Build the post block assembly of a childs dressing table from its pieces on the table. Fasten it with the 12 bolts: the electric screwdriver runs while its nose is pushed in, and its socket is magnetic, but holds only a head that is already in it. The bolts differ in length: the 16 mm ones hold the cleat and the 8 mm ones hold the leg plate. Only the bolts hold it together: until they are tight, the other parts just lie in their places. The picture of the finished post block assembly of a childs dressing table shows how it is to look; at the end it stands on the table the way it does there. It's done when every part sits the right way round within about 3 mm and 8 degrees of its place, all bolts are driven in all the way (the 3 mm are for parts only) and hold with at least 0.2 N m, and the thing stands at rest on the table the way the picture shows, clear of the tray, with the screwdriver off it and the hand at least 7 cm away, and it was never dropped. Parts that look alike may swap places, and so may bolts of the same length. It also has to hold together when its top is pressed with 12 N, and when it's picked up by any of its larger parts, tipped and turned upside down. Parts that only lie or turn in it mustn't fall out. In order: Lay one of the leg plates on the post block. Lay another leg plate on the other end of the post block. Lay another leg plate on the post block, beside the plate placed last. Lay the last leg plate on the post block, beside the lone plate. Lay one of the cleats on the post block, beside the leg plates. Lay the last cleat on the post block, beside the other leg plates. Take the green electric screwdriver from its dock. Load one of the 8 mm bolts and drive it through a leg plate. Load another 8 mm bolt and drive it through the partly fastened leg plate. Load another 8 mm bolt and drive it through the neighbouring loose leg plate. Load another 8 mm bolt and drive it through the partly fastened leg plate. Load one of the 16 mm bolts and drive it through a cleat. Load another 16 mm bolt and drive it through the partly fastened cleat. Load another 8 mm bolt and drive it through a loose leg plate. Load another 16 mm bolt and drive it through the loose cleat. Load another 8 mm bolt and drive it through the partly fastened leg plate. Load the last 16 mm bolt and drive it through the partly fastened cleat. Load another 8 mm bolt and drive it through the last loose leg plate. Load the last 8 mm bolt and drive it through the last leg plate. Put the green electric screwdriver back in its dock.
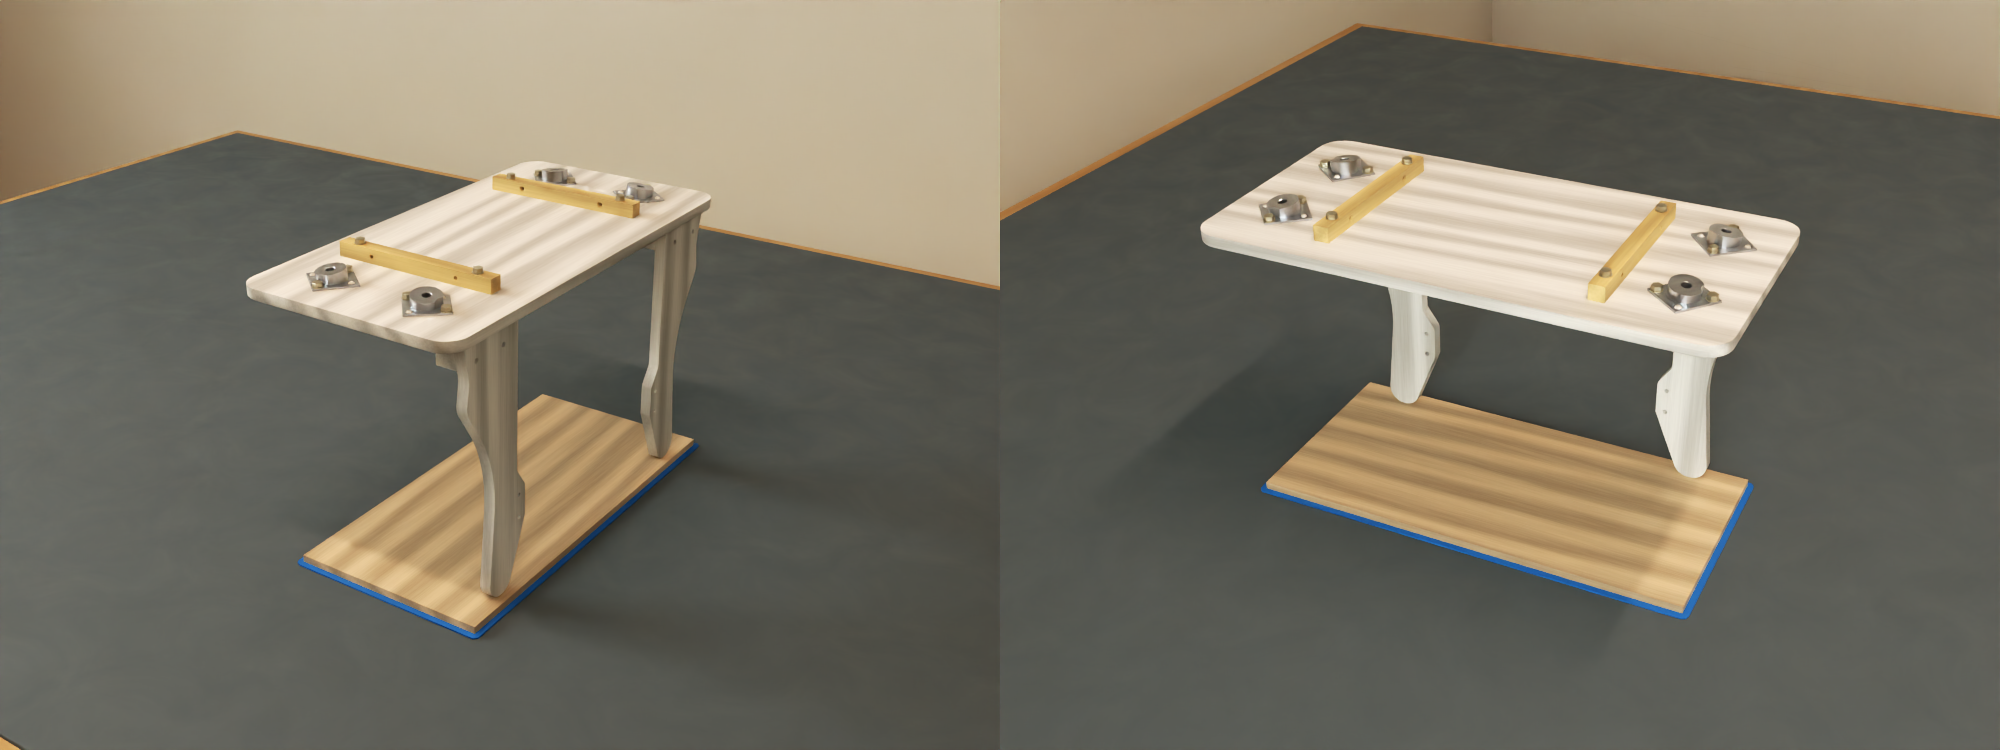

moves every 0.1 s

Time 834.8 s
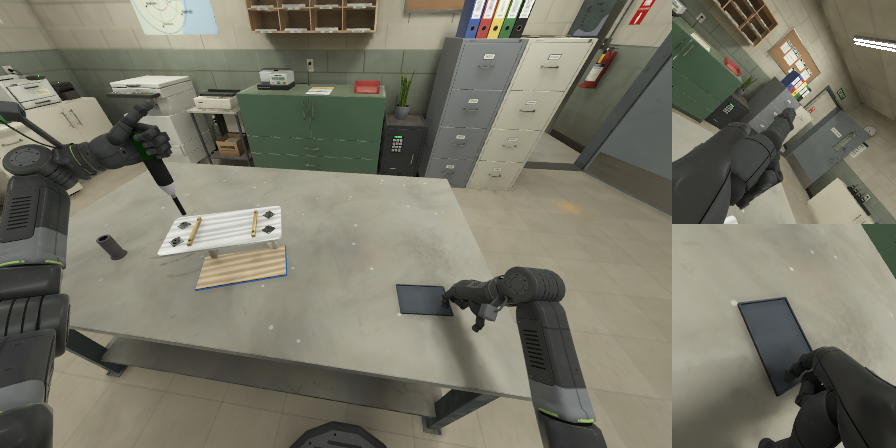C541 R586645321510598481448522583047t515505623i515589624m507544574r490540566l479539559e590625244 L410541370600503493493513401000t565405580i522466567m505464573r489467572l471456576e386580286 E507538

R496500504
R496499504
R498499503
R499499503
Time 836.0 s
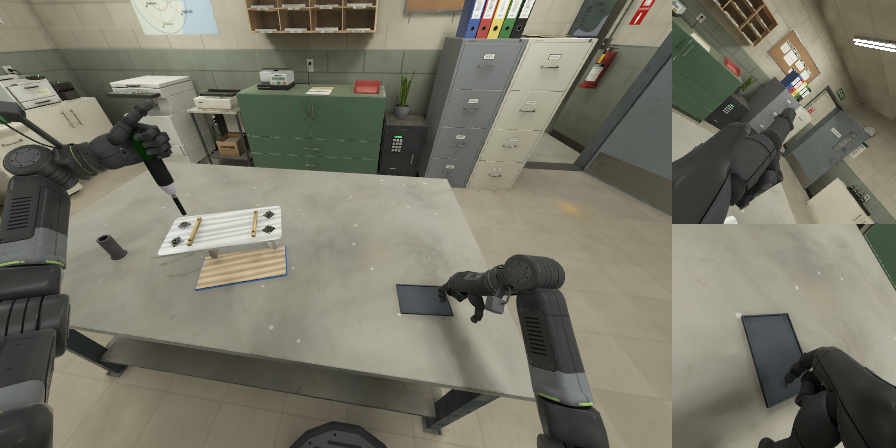C541 R585640324511598484434520573043t515506622i515585621m507544574r490540566l479539559e592622250 L411541370600503493493514401000t565405580i522466567m505464573r489467572l471456576e386580286 E507538

R498502504501468504500t501510485i502490487
R498503505501467504500t501510488i501491493e515485515
R498503505501467505500t501510495i501490499e521480515 L501498498
R498502505502467505500t501509498i501489500e522477516
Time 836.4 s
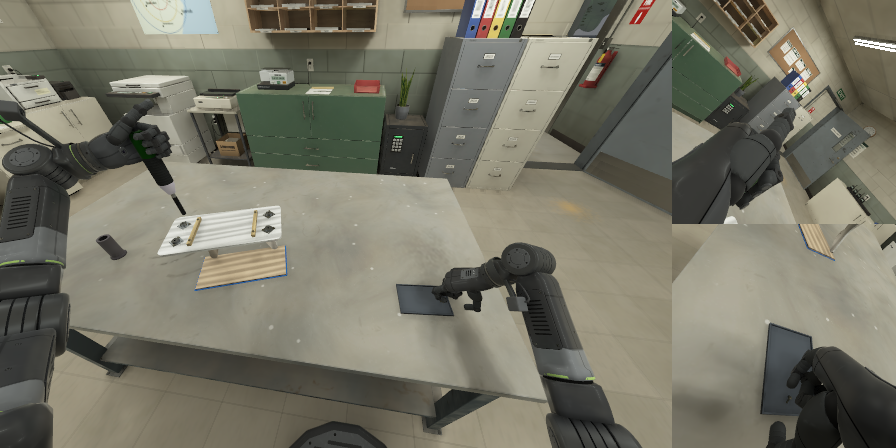C541 R585641328512599490408515537022t516520607i517572608m507544574r490540566l479539559e598616256 L410541370600503493493513401000t565405580i522466567m505464573r489467572l471456576e386580286 E507538

R498502505502468505500t501510500i501495500e516478518
R498502505502467504500t501507500i501495500e512478521
R497503505501467504500e510476523
R498503505501467504500t499496499i500496499e507475524
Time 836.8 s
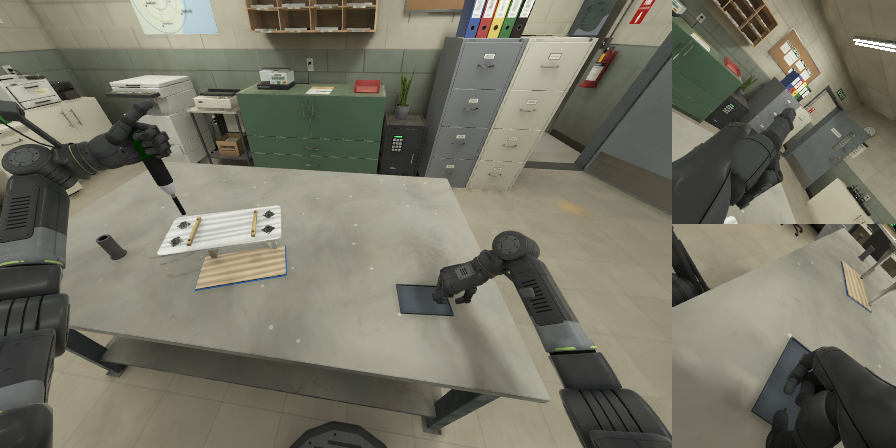C541 R584643332510599497401509493009t518530607i518564608m507544574r490540566l479539559e603607263 L410541370600503493493513401000t565405580i522466567m505464573r489467572l471456576e386580285 E507538

R498503505502468505500t500504497i501490496m500500498r500501498l500500498e505473525
R499502505502468505500t501512494i503486492m500500497r500500497l500500497e501474526
R499502505502467504500t502514494m500500497r500500497l501500497e497473527
R498503505501467504500t500497502i498509504m499500502r500500502l500500502e492476528
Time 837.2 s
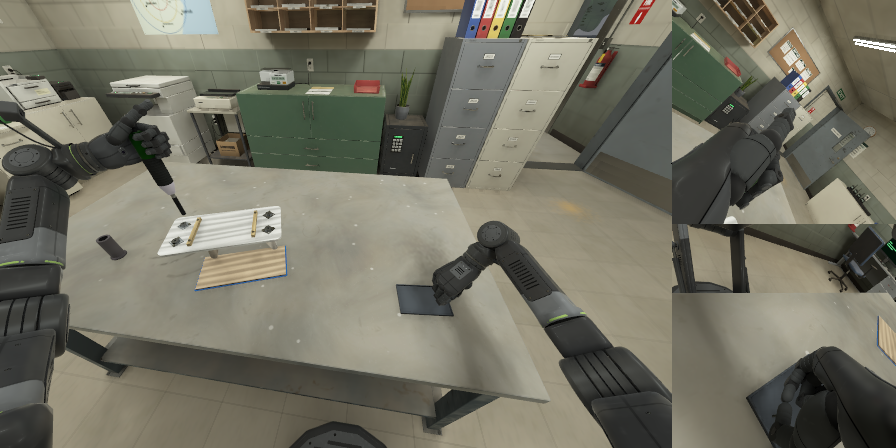C541 R582645336504600502413504451000t518538602i521551601m507544571r490540563l479539557e604597273 L410541370600503493493514401000t565405580i522466567m505464573r489467572l471456576e386580285 E507538

R498503506501467504500i498512506r500500502l500500502e488477528
R498503506501467504500t499493504i497510505m500500503r500500502e485478527
R499501505502472504500i499503501r500500501l500500501
R499500503501478503500i500499501
